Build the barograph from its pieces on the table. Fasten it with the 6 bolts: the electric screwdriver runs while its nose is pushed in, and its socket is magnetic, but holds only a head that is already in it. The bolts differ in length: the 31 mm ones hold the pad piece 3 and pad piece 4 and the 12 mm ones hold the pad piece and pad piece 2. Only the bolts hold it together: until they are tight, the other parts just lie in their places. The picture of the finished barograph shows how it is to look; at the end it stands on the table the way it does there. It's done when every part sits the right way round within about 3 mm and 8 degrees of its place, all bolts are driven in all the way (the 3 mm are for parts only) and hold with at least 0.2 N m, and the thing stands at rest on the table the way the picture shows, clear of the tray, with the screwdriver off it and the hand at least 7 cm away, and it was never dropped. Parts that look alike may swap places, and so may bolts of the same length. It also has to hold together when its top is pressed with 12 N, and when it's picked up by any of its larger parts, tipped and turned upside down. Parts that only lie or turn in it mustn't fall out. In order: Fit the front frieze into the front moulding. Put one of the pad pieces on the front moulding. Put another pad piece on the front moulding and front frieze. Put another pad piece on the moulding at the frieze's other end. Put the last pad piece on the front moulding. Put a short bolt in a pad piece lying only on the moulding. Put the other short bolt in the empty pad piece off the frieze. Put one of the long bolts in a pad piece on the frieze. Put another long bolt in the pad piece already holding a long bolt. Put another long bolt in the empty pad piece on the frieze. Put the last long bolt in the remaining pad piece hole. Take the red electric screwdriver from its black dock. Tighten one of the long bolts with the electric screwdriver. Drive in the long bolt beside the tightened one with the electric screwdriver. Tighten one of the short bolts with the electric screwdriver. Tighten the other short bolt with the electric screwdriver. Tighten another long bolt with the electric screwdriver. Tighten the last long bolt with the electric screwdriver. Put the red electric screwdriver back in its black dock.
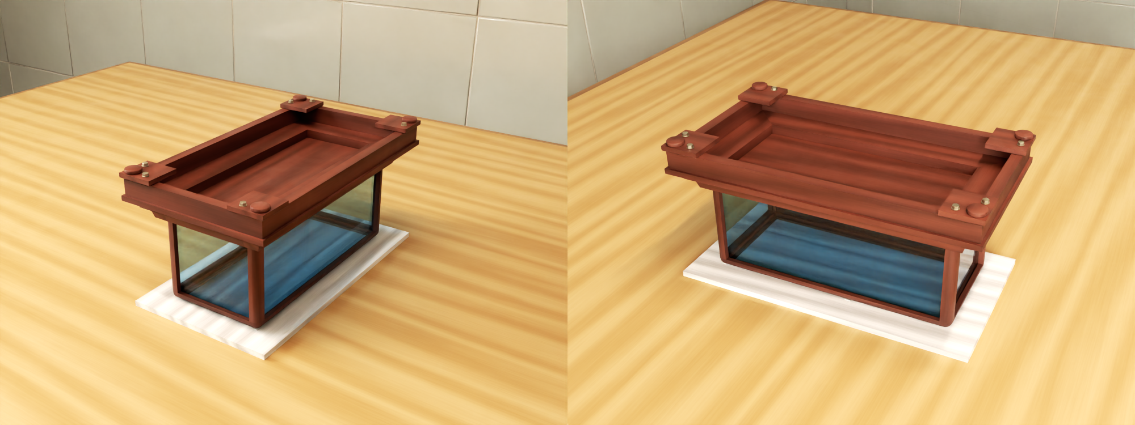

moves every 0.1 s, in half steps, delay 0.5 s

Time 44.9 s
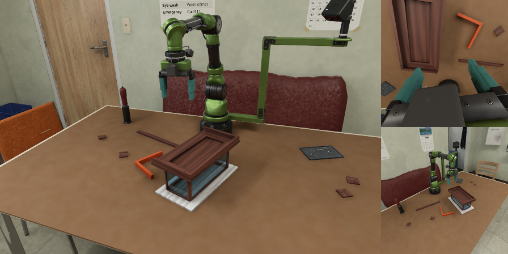C525 R484580478501600500406500535094e518526548

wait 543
R498502502500498500460
R492516514500490500460
R482534525500482500460
R472546537500474500460
R466552549500468500466
R466554550500466500500
R470554550500466500500
R474556549500466500500
R478558550500466500500
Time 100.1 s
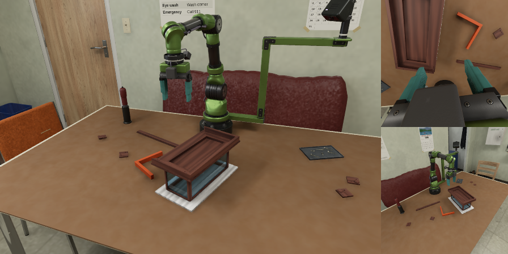C525 R481585482501600500403500525066e519525551

R481556552500466500500
R479552552500466500500
R481554554500466502500
R485556557500466502500
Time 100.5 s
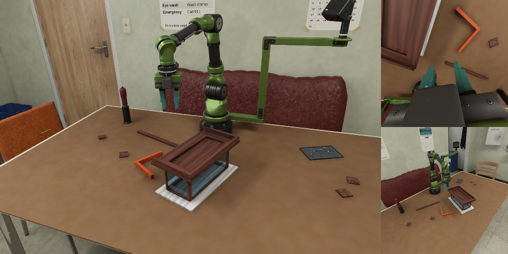C525 R473599494501600500400501496039e519525554

R487554557500466500500
R487554553500466500500
R488556551502464500500
R490556550502464500500
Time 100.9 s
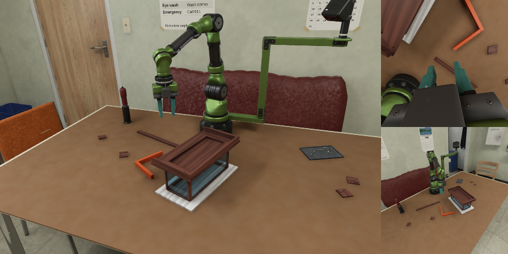C525 R469610504501600500404501473039e520525557

R494556550500466500500
R496556549500468502500
R500558545500470502500
R502556534500474500500
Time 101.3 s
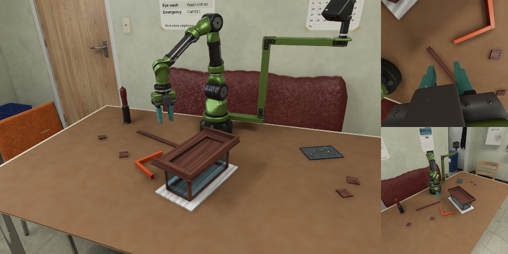C525 R466622516501600500414500449039e518525557

R503550520500484500500
R501540508
R500522502
hold
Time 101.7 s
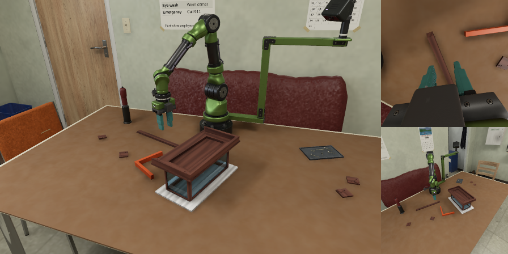C525 R465635527500600500430500429039e514525554

hold
hold
hold
hold
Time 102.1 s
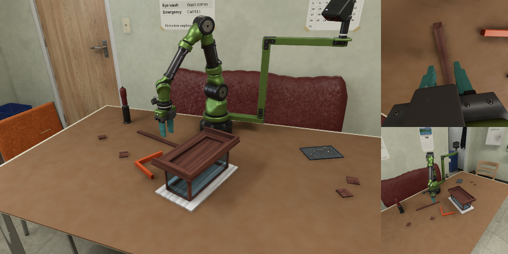C525 R465645531500600500437500422039e509527550

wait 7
R500512500
R500530500
R498540502500498500500
R498536502
R500528500
R500522500
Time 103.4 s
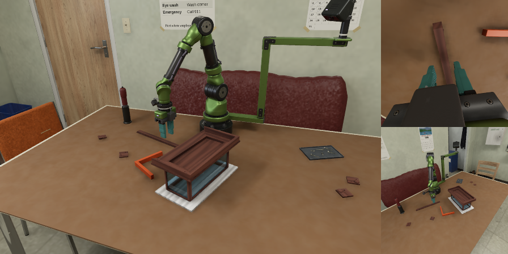C525 R465645531500600500437500422039e508527550

R500514500
hold
hold
R500500500500500500461
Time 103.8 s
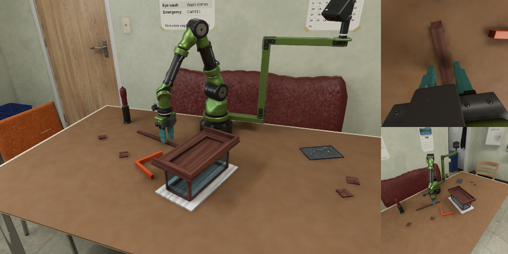C525 R465653531500600500438500422039e502530545

hold
hold
hold
hold
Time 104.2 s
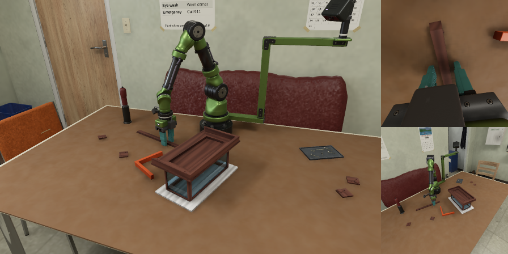C525 R465656531500600500438500422039e500530544

hold
R500498500
R500488500
R500476498
R502468498
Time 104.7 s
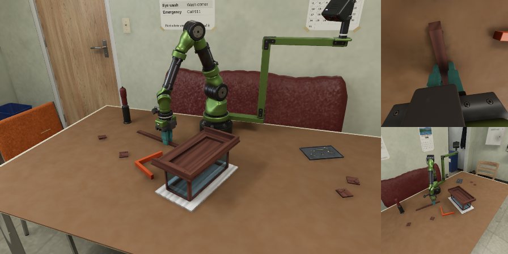C525 R465656531500600500438500422017e500530544

R502466498
R500480498
R500494500
hold
hold
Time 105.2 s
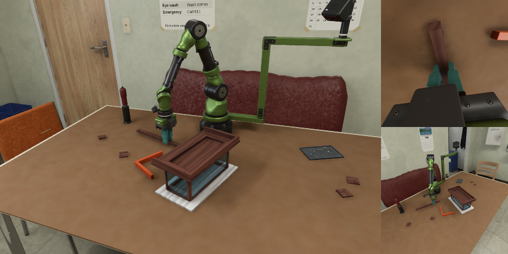C525 R465652531500600500438500422017e504529547

hold
hold
hold
hold
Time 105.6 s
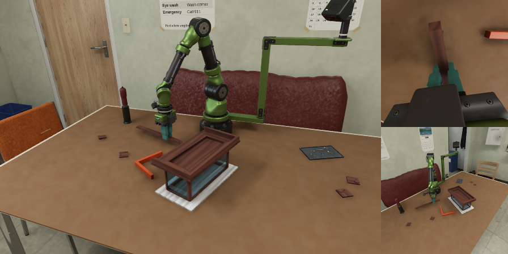C525 R465649531500600500438500422017e506528548

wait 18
R500496498500500502500
R498478490501502506500
R497458480502502510500
R497440472501502516500
R496430466501504520500
R498430462502506522500
R497432460500506524500
R498434456498506527500
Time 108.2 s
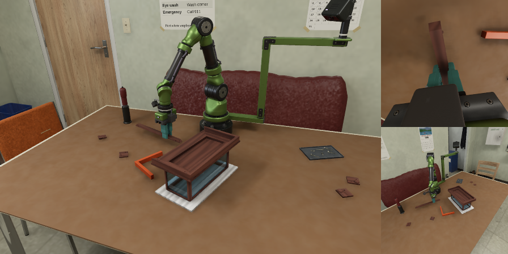C525 R465644529496600501437498422017e511526551

R503436449498506527500
R509436444499506529500
R515438443497506531500
R518442440493506532500
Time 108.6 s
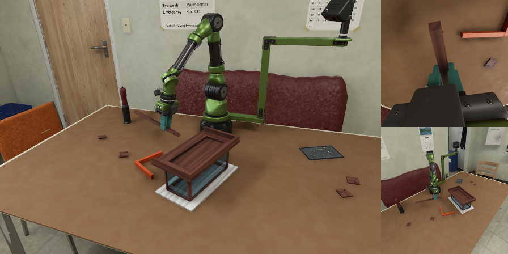C525 R464627520477597502435486425017e522524561

R520446438491508532500
R521450435491508532500
R523450433492506534500
R527454430490508534500
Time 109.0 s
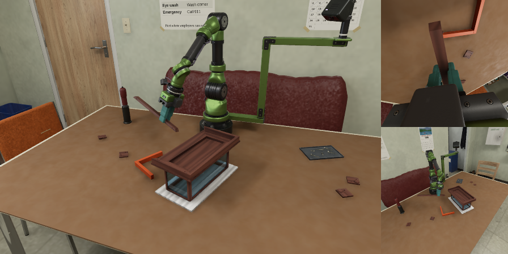C525 R466614509458591502437472428017e527524565

R533460431485508533500
R539464434485506531500
R544470438483506531500
R547478441483508531500
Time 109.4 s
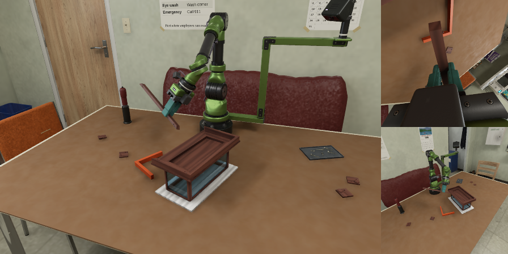C525 R471603495437577499443452433017e527524563

R547486445483508531500
R552492448481506530500
R560498449478506528500
R565502450478506528500
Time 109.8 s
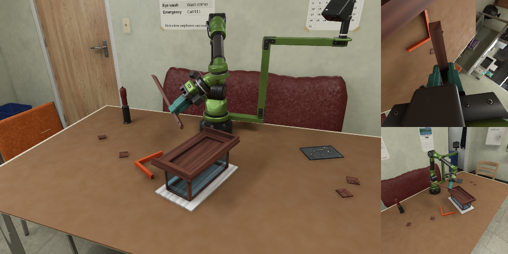C525 R480594480419559495454432443017e524525552

R569506452476508526500
R574510457476508526500
R575516465476506524500
R575522467473506523500
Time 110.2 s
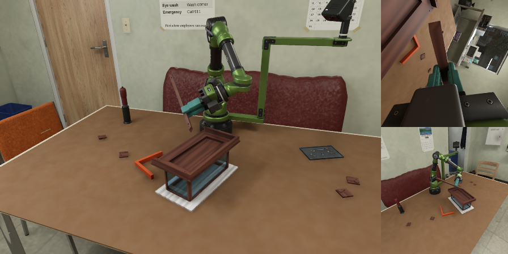C525 R494592467407536493470414459017e524529535

R576530469473508521500
R574544473475506519500
R568556480476504516500
R547560488484504511500
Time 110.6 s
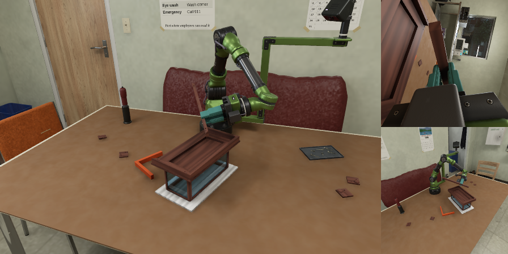C525 R508595459402518493484404475017e533538518

R523556494493502505500
R508546497e522532486
R502534500500500500500
R500518500
